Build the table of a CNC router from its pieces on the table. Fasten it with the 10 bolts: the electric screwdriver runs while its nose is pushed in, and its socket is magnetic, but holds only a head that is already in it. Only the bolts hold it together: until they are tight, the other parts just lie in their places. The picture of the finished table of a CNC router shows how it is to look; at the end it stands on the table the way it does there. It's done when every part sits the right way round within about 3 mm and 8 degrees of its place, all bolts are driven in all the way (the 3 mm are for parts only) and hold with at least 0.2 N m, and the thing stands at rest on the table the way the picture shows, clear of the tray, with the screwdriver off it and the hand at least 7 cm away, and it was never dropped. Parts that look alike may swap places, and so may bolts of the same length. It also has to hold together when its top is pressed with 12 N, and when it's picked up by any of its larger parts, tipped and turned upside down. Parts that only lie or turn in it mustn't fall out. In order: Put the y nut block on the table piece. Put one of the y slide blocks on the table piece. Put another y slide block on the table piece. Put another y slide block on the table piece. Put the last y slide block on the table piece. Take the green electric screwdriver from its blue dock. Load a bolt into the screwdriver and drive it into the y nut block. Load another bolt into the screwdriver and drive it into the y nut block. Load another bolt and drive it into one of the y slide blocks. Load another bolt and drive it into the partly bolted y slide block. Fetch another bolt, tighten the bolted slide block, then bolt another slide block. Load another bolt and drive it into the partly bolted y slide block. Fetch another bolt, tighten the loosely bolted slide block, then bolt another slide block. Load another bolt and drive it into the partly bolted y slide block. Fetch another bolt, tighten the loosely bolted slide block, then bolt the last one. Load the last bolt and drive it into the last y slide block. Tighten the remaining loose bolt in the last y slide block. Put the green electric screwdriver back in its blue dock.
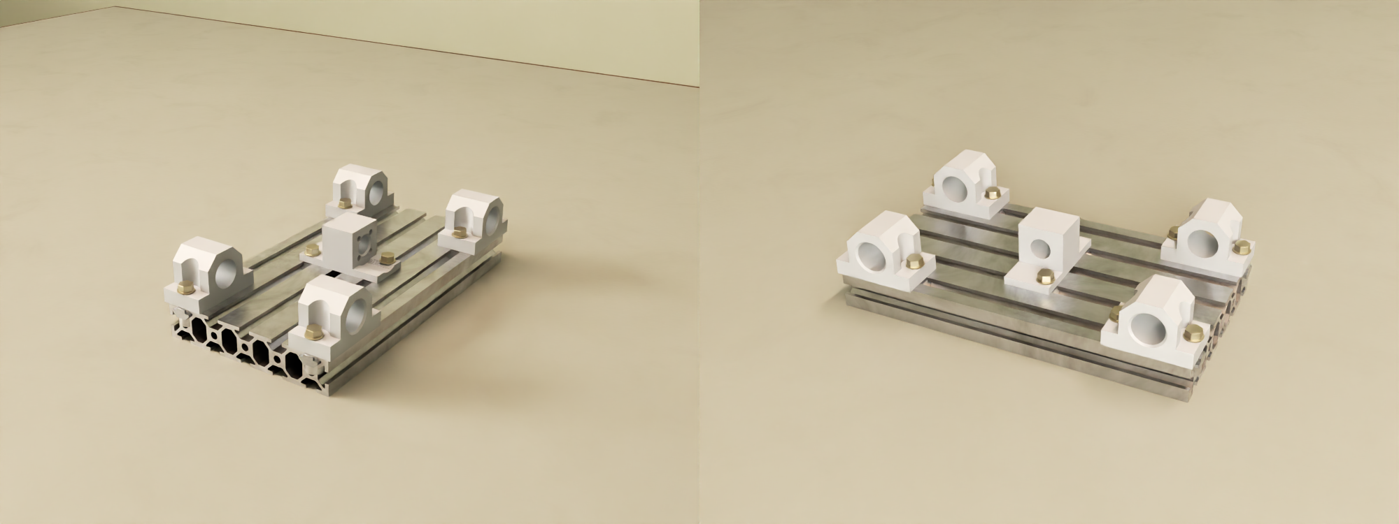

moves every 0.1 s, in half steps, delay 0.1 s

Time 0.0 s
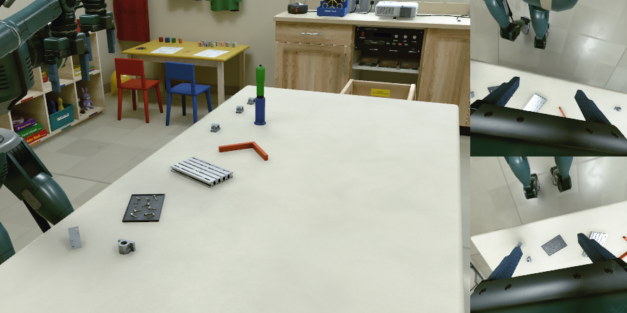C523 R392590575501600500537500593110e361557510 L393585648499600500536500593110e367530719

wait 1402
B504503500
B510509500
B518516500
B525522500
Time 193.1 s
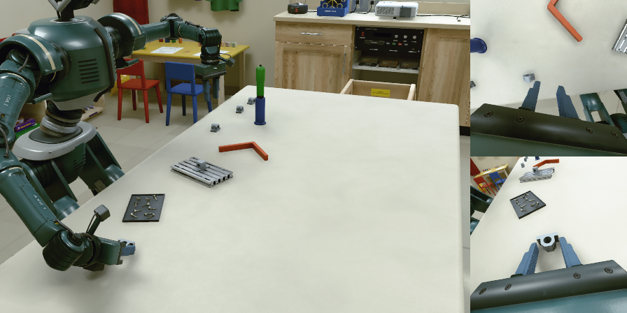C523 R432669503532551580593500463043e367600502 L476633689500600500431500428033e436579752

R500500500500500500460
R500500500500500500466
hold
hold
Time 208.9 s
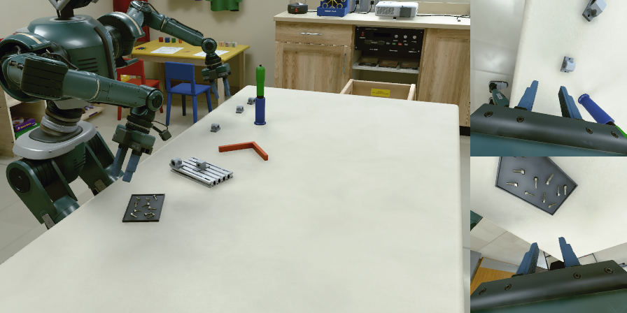C523 R422642544466586463573500432040e399566510 L484653761525597491592474472041e403567760

hold
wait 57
L504502502500500503500
L517510504501500507500
L532516506505500512500
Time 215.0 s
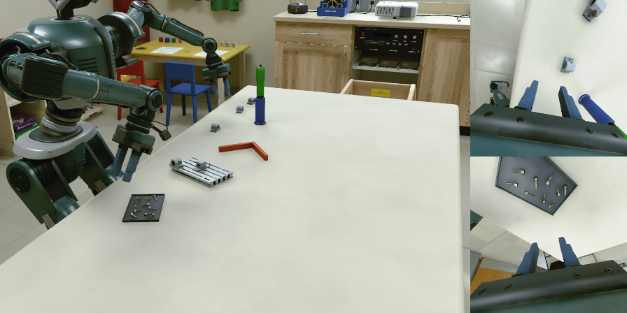C523 R422642544466586463573500432040e399566510 L485653761523597491593475472041e404567760

L545522509507500518500
L552524511510500521500
L552524511510498521500
L549522510509498519500
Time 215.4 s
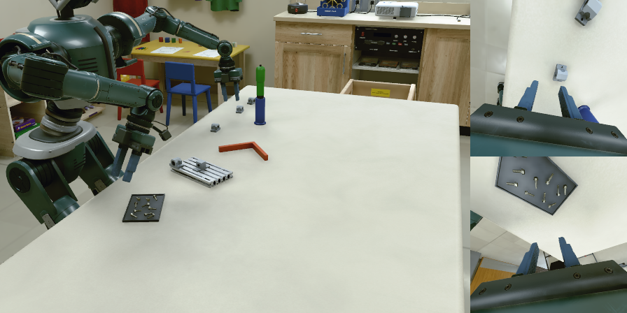C523 R422642544466586463573500432040e399566510 L495658764510599496595489471041e418572758

L536516508506500513500
L524510506505500509500
L511504504
L506502500501500502500
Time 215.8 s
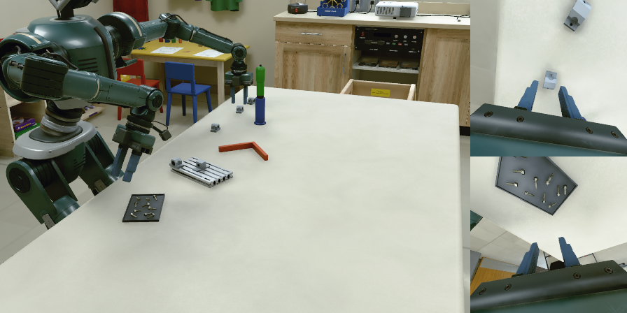C523 R422642544466586463573500432040e399566510 L501661765501600500596499471041e432579754

L500500500
hold
hold
hold
hold
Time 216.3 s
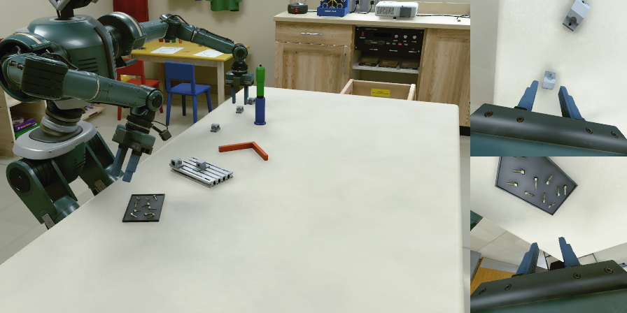C523 R422642544466586463573500432040e399566510 L502661765500600501596500471041e433579754

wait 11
L500508500
L500520500
L500526500
L501528502
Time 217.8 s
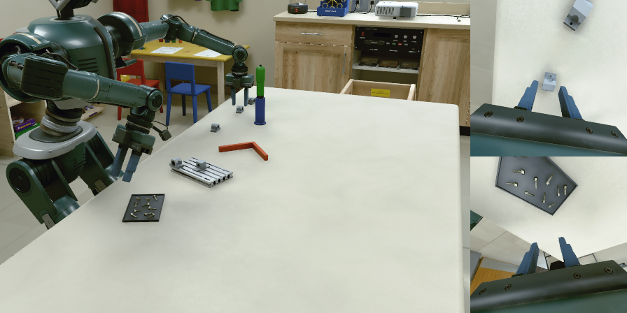C523 R422642544466586463573500432040e399566510 L502663765500600501596500471041e433580754

L500526500
L500522500
L499514498
hold
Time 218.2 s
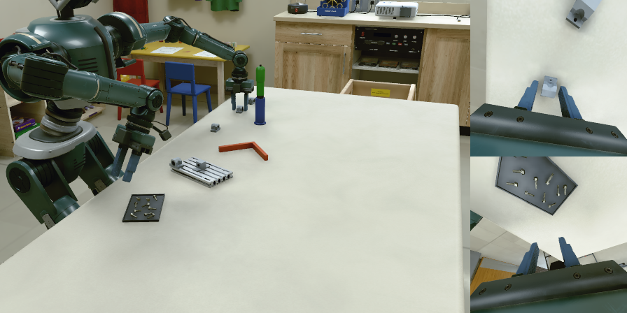C523 R422642544466586463573500432040e399566510 L502669765500600501596500471041e435581753

L500500500
L500500500500500500460
hold
L500500500
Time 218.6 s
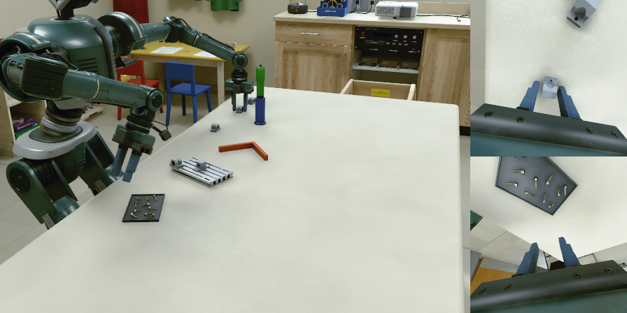C523 R422642544466586463573500432040e399566510 L502669765500600501596500471032e435581753

hold
hold
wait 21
L500496500
L500478500
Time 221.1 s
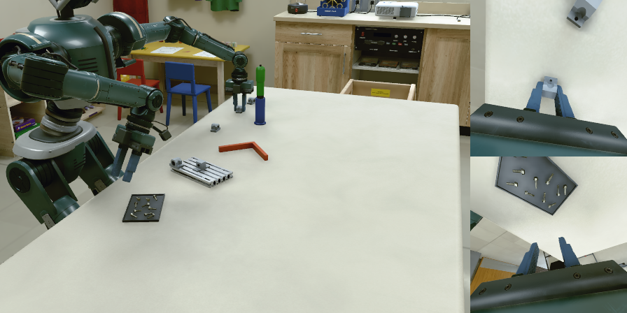C523 R422642544466586463573500432040e399566510 L502669765500600501596500471023e435581753

L500454497
L497434487500504500500
L495428473500510500500
L491442444500520500500
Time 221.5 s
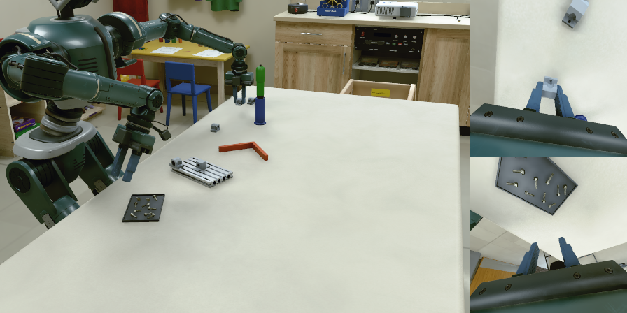C523 R422642544465586463573500432040e399566510 L501659763500600501595500469023e432579754

L487460415498528501500
L486470401498532501500
L484474397498534501500
L483474395498534501500e500506500
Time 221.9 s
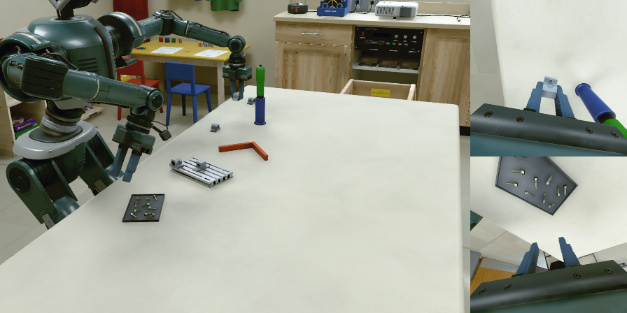C523 R422642544465586463573500432040e399566510 L499650748500600501588500452023e427576756

L483474395498534501500
L484474397500534500500
L484474397500536500500
L484476397498536501500
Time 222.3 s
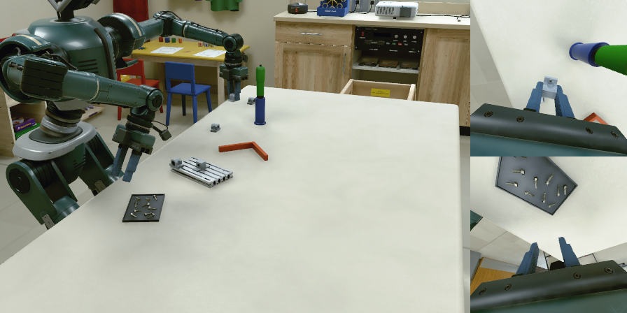C523 R422642544466586463573500432040e399567510 L495644723501600501571500429023e428577756

L486476398498534501500
L486480396498534501500
L485484394498534501500e550512472
L483488395500534500500
